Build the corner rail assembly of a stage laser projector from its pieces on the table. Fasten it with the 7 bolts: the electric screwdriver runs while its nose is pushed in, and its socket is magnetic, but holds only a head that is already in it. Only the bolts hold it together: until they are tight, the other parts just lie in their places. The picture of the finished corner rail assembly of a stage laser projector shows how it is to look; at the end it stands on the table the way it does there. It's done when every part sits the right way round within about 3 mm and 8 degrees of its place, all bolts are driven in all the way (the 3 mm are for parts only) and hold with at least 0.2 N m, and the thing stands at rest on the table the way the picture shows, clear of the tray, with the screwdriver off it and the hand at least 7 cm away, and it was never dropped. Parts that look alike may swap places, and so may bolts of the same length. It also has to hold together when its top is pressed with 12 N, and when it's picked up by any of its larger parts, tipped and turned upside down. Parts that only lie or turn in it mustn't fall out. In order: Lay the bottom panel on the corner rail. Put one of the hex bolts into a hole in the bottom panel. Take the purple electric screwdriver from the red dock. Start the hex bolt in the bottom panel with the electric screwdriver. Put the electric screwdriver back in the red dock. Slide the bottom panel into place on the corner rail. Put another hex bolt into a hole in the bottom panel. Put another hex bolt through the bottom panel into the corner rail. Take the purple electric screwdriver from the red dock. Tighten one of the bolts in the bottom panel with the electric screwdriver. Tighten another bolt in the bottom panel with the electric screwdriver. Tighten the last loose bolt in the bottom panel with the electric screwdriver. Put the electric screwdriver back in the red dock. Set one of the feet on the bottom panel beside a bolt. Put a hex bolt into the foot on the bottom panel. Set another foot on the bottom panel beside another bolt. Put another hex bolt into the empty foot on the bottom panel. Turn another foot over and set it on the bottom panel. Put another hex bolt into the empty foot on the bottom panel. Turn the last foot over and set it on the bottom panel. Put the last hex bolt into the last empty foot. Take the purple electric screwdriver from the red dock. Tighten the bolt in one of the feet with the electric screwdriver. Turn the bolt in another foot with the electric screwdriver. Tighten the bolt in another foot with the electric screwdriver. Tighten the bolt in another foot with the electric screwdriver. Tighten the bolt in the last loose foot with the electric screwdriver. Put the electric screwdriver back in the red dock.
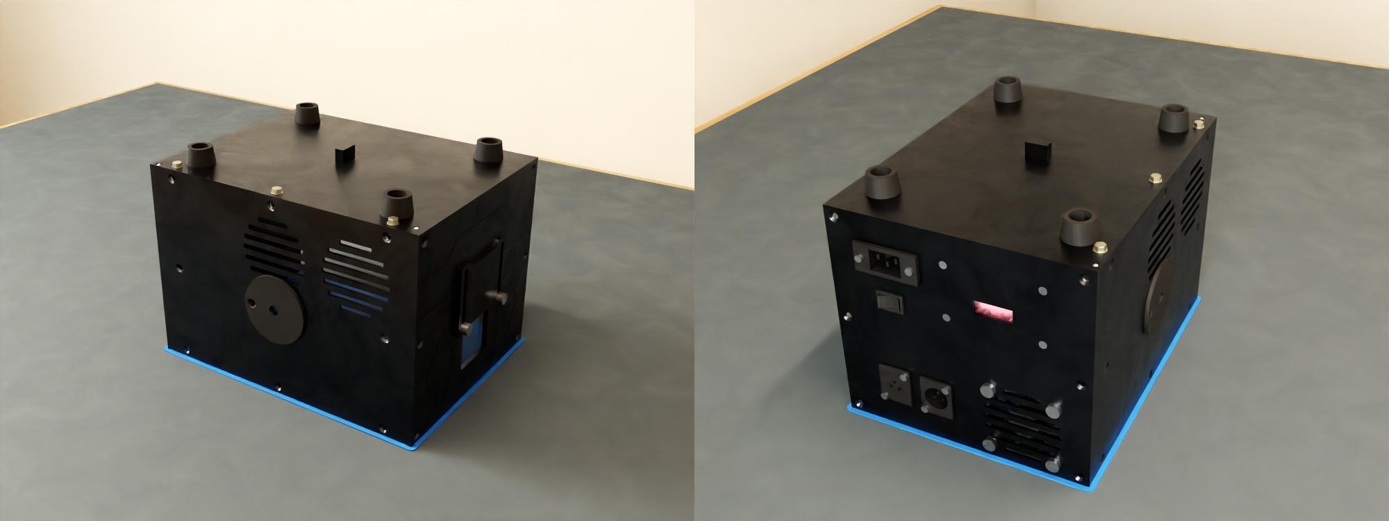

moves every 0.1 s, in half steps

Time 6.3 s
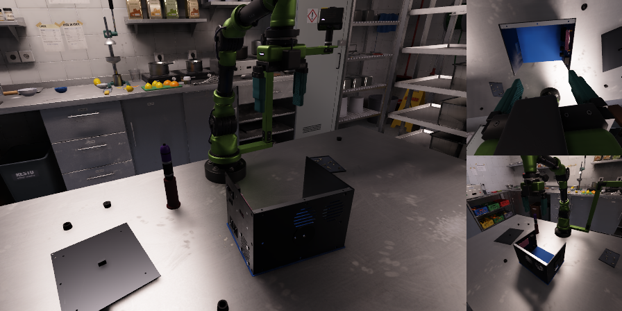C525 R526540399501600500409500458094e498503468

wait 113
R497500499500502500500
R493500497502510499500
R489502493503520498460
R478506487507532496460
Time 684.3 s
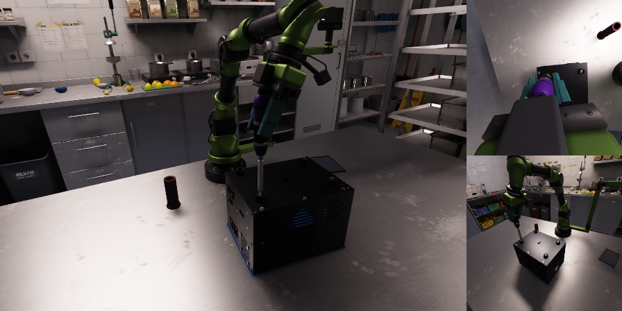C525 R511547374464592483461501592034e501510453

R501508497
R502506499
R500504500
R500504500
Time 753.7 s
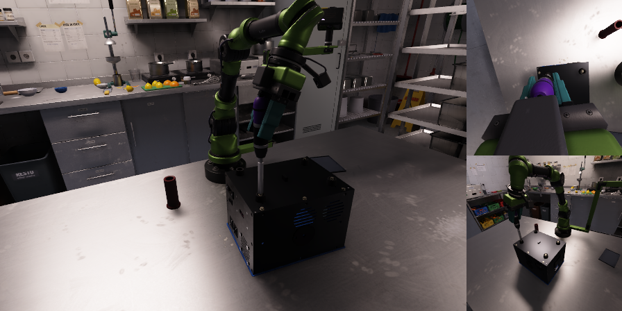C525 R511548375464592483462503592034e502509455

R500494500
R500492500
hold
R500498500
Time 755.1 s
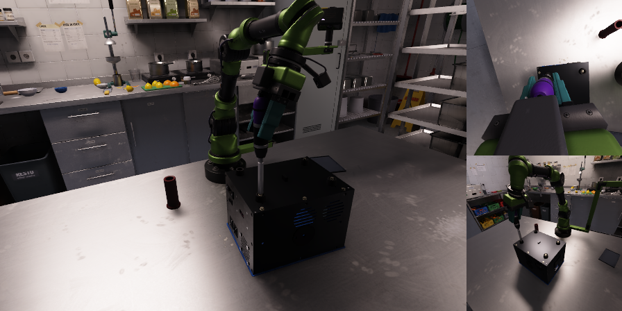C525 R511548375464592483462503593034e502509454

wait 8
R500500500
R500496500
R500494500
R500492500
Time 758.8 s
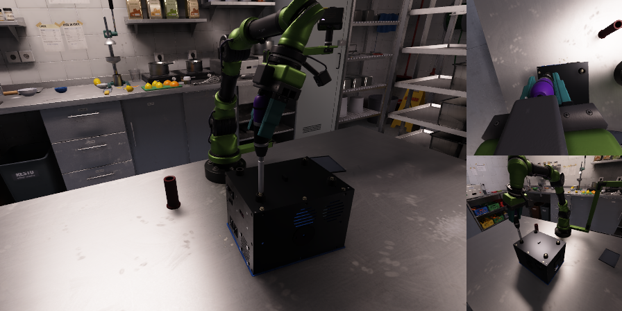C525 R512547375464592483462502593034e502510454

R501504502
R501504502
R500502500
R500504500
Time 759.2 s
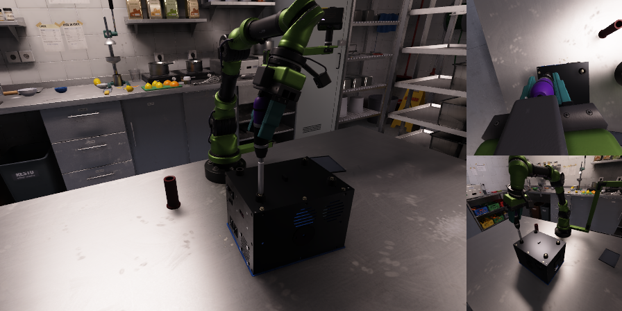C525 R512548375464592483462503593034e502509455

hold
hold
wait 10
R501506502
R501508502
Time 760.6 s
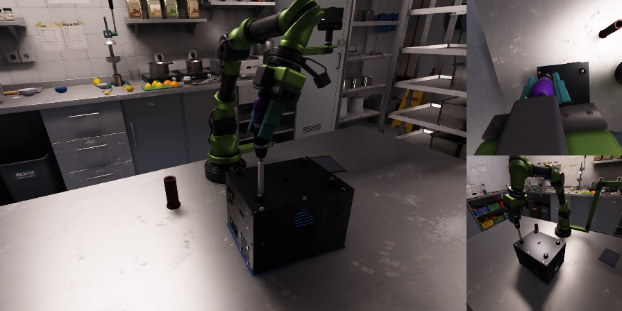C525 R512548375464592482462503593034e502509455

R501510502
hold
hold
R500508500
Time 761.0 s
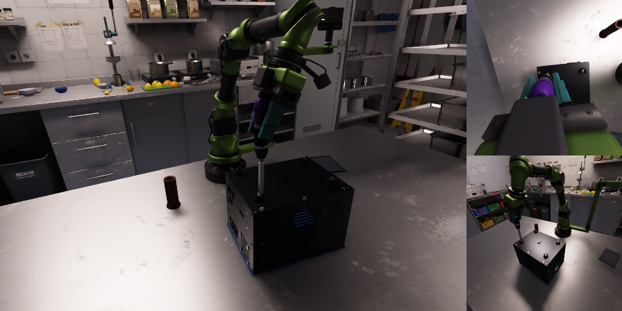C525 R512548375464592482462503592034e502509455

R500508500
hold
hold
hold
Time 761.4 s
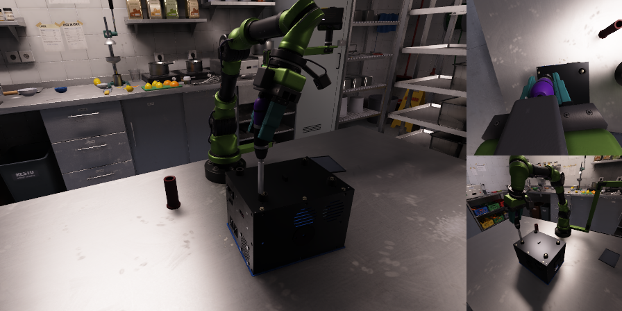C525 R512548375464592483462503592034e502509455

R499504498
R497500499
hold
R499502498
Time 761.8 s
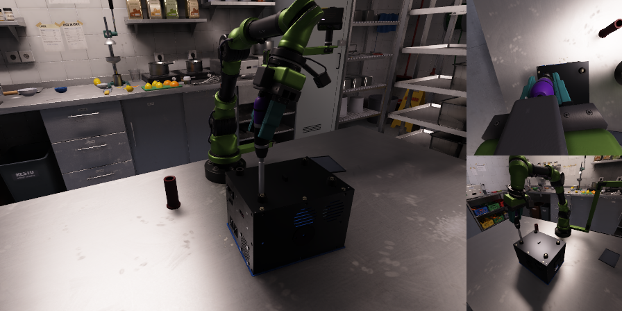C525 R512548375465592483462503592034e502509455

hold
hold
hold
hold
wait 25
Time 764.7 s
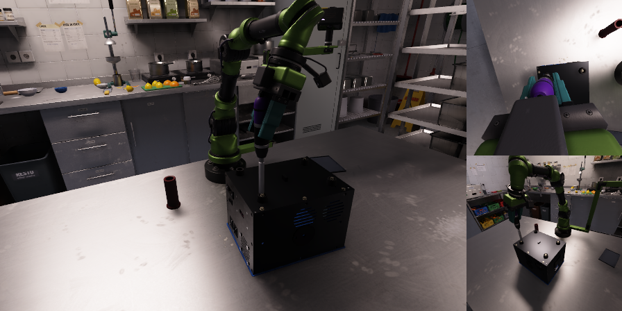C525 R512548375464592483462503592034e502509455

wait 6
R497500499
R498496501
R498492501
R501488502
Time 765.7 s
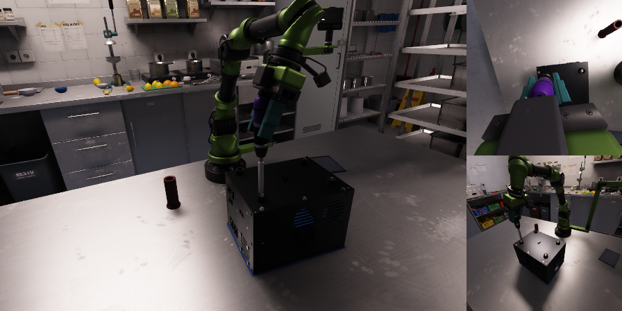C525 R512547375464592483462502592034e502509455

R501486506500498500500
R500486512500496500500
R500488519502496499500
R500492523502496499500
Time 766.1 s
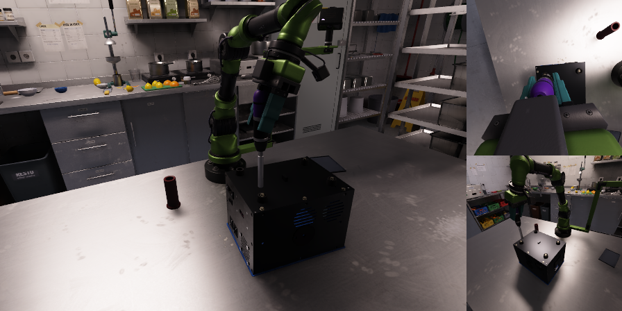C525 R512545377465592482460502592034e501508457

R501496521502496499500
R499496514500496500500
R501498509
R500498504
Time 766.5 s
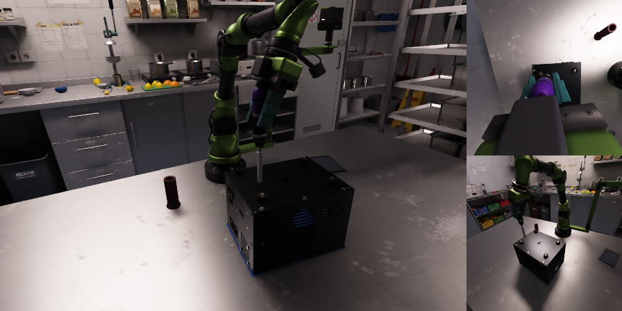C525 R511544381465592482458502591034e500506460

hold
hold
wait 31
R501500497
R501500495
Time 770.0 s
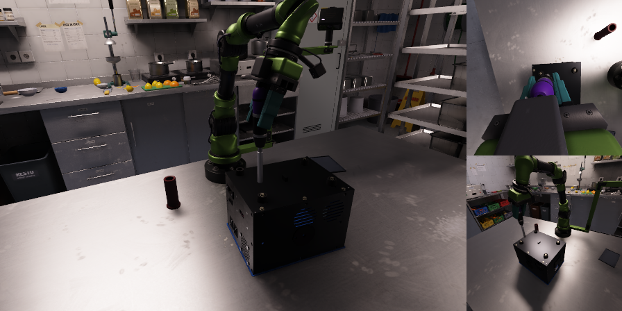C525 R512544380465592482458502591034e500507460

R502502487
R502502476
R500504469
R501508471
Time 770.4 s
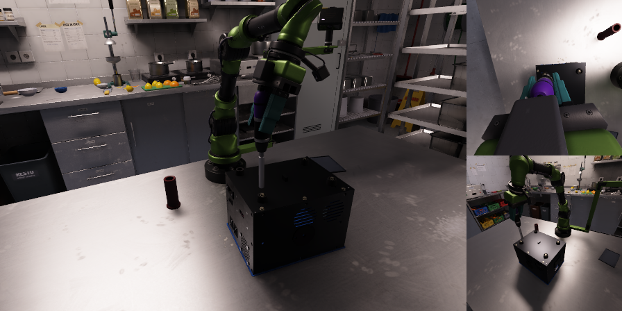C525 R512545376465592482458502591034e502509456

R501510478
R502508487
R501508495
R500506500
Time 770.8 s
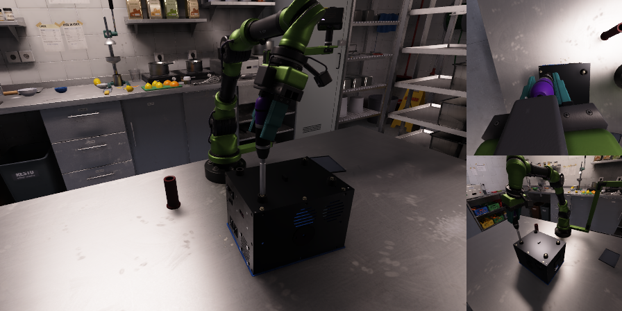C525 R512548373465592482458502591034e503510453

R500504500
R500504500
hold
hold
